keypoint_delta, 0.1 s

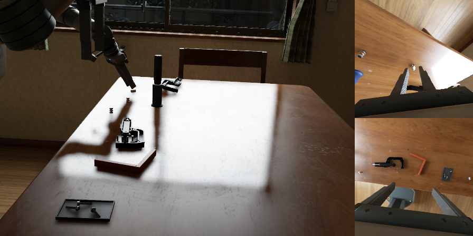R -210 182 1078, 0 100 0, -5 0 -100, 128. L -191 451 1816, 43 86 27, -53 -1 85, 36. Base. Camera 490, 1 31 95, 100 -4 0

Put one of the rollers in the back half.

R500500500 L500503500500500500501500500 B500500500
